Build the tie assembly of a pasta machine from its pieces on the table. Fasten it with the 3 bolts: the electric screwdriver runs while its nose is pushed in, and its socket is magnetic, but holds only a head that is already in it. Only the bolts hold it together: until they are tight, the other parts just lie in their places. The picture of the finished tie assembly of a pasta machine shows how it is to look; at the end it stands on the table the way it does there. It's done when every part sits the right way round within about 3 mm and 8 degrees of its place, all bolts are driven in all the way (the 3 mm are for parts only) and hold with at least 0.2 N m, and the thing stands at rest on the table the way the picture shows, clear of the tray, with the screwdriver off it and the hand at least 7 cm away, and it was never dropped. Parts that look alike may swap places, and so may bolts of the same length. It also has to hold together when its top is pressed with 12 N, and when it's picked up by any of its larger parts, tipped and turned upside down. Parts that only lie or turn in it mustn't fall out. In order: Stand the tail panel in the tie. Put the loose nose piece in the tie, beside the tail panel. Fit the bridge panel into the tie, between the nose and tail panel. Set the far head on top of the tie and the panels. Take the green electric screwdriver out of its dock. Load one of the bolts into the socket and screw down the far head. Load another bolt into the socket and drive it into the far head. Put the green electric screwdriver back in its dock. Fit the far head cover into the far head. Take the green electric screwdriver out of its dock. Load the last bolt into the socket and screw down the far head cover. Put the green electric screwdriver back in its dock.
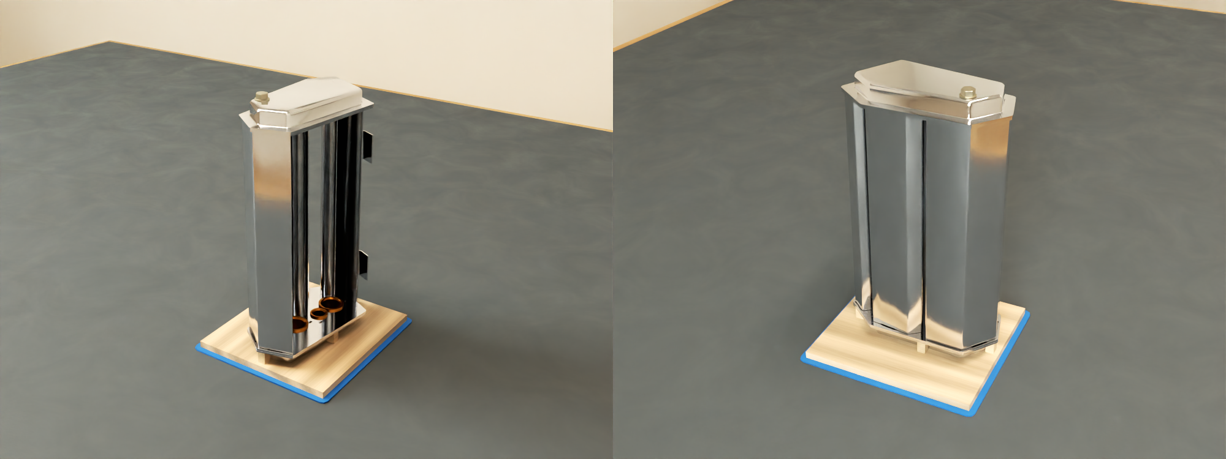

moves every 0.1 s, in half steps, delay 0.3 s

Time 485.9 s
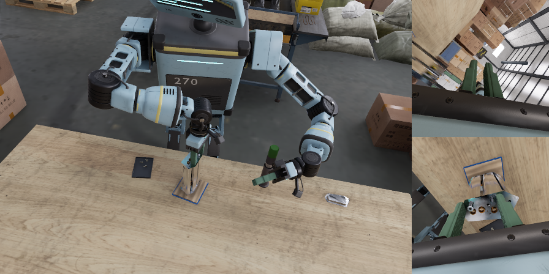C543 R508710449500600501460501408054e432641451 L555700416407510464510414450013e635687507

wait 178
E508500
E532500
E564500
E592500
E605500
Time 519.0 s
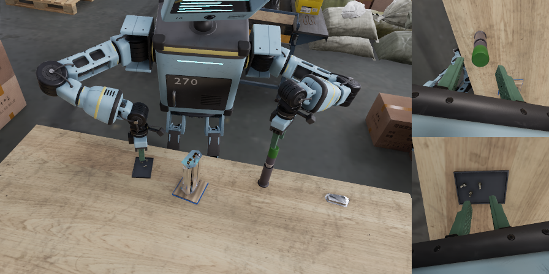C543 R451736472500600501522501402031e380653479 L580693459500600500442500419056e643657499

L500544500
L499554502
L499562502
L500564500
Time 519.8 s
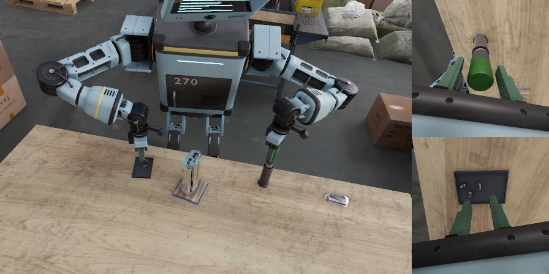C543 R451736472500600501522501402031e380653479 L580712459500600500442500419056e644663502

L498510499
hold
hold
L500500500
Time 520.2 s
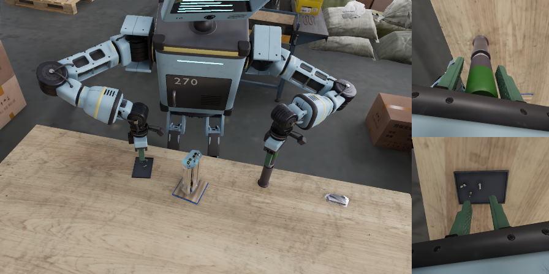C543 R451736472500600501522501402031e380653479 L580718460500600500442500419056e644665503

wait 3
L500500500500502500491
hold
hold
L500500500500498500491
hold
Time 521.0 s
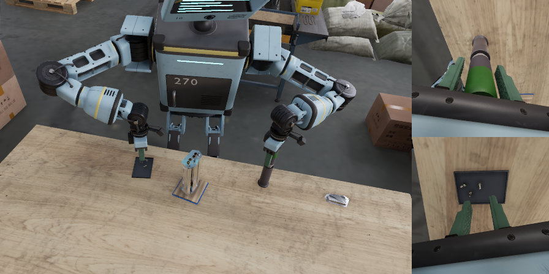C543 R451736472500600501522501402031e380653479 L580718459500600500441500419047e643665503

L500500500500500500491
hold
hold
hold
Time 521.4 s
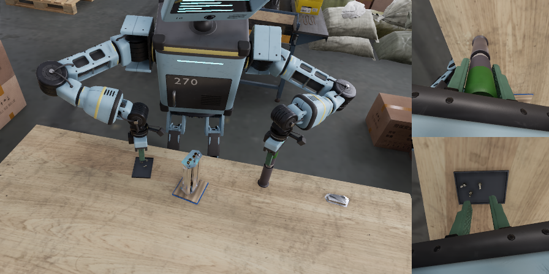C543 R451736472500600501522501402031e380653479 L580718460500600500442500419036e643665503

L500500500500500500491
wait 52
E497500
E479500
E449500
E417500
E399500
E400500
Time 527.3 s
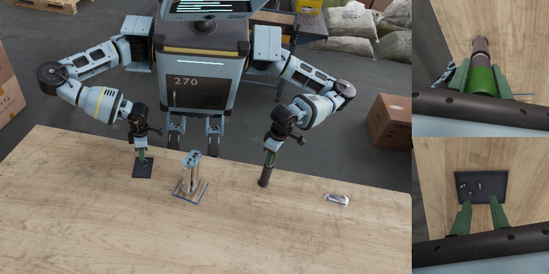C543 R451736472500600501522501402031e380653479 L580718460500600500442500419036e643665503

E421500
hold
hold
hold
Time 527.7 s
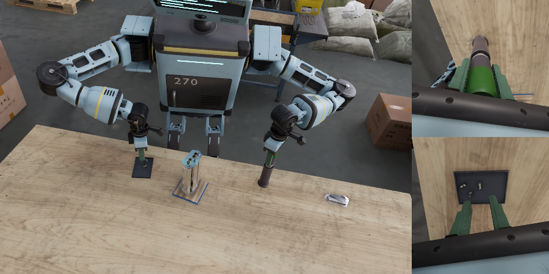C543 R451736472500600501522501402031e380653479 L580718460500600500442500419036e643665503

hold
hold
hold
hold
hold
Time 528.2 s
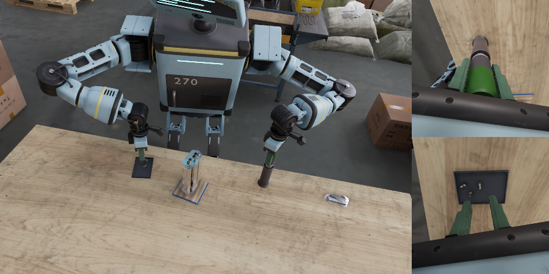C543 R451736472500600501522501402031e380653479 L580718460500600500442500419036e643665503

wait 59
R500502500500500500491
R500516500e499518502
R500534500500498500491e500536506
R498544501
R499546498500498500500
R500542500
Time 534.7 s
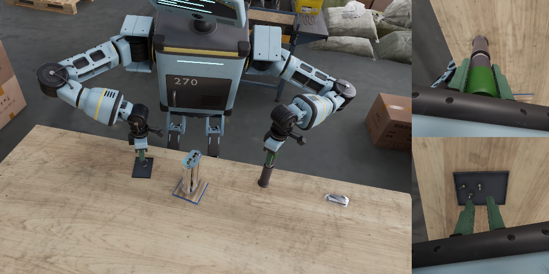C543 R451738472500600501522501402015e380655479 L580718460500600500442500419036e643665503

R500532500e502526506
R500520500
R500512500500500500503e497518509
R500508500
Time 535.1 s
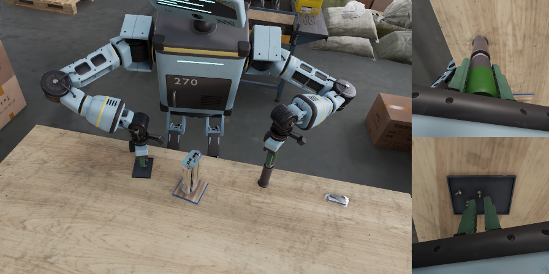C543 R451748472500600501523501403014e381662479 L580718460500600500442500419036e644665503

R500510500500500500494
R500508500
R500506500
R500504500
